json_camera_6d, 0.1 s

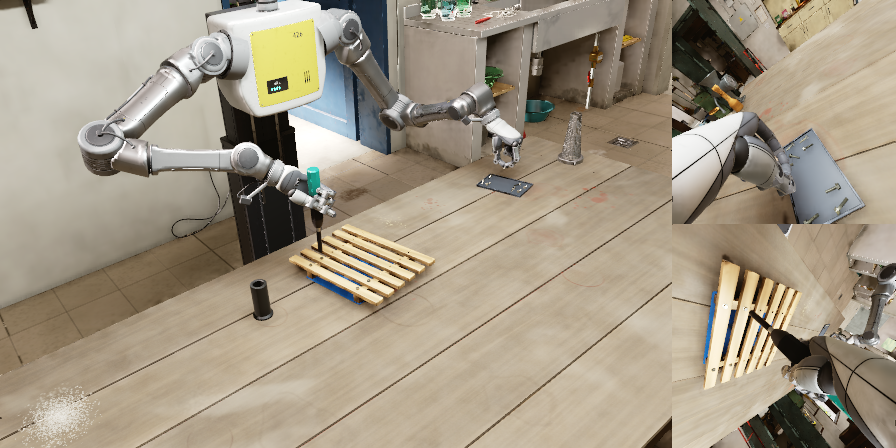R -12 -28 1409, 75 52 -41, 47 3 88, 0, tips 25 82 120, 25 78 93, 6 49 79, -12 46 77. L 532 -182 1868, 10 86 50, -79 -23 57, 0, tips 19 -45 122, 20 -57 123, 7 -49 68, -11 -46 60. Base. Camera 876, -7 -86 -50
{"right": {"position": [-0.012, -0.028, 1.409], "rotation": [-0.471, 0.853, 0.225, 0.469, 0.025, 0.883], "gripper": 0.000, "thumb": [0.025, 0.082, 0.120], "index": [0.025, 0.078, 0.093], "middle": [0.006, 0.049, 0.079], "ring": [-0.012, 0.046, 0.077]}, "left": {"position": [0.532, -0.182, 1.868], "rotation": [-0.604, 0.450, -0.658, -0.791, -0.234, 0.565], "gripper": 0.000, "thumb": [0.019, -0.045, 0.122], "index": [0.020, -0.057, 0.123], "middle": [0.007, -0.049, 0.068], "ring": [-0.011, -0.046, 0.060]}, "base": [0.000, 0.000, 0.000]}

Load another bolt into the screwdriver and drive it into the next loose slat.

{"right": {"position": [-0.002, -0.047, 1.400], "rotation": [-0.469, 0.855, 0.222, 0.462, 0.023, 0.887], "gripper": 0.000, "thumb": [0.028, 0.096, 0.109], "index": [0.025, 0.076, 0.091], "middle": [0.005, 0.049, 0.075], "ring": [-0.012, 0.047, 0.073]}, "left": {"position": [0.518, -0.197, 1.834], "rotation": [-0.668, 0.475, -0.573, -0.719, -0.213, 0.662], "gripper": 0.000, "thumb": [0.024, -0.055, 0.118], "index": [0.021, -0.050, 0.119], "middle": [0.007, -0.049, 0.068], "ring": [-0.011, -0.046, 0.060]}, "base": [0.000, 0.000, 0.000]}
